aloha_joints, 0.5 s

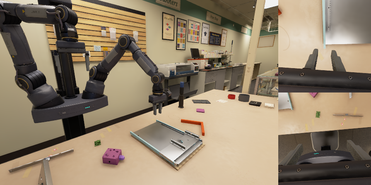R joints -43 21 -4 90 -14 82 43, 378 -17 1140, 0 -1 -100, 0 -100 1, 110. L joints 12 45 -20 84 -6 45 154, 496 411 839, -2 0 -100, -8 -100 0, 32. Torso joints 530. Base. Camera 1035 -135 1163, -78 58 -24, 61 79 -4
[0.211, 0.790, -0.351, 1.459, -0.103, 0.780, 2.682, 0.29, -0.758, 0.373, -0.066, 1.566, -0.246, 1.436, 0.757, 1.00, 0.530, 0.000, 0.000, 0.000]

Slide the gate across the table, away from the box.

[0.218, 0.849, -0.366, 1.420, -0.061, 0.755, 2.759, 0.29, -0.758, 0.373, -0.066, 1.566, -0.246, 1.437, 0.756, 1.00, 0.530, 0.000, 0.000, 0.000]
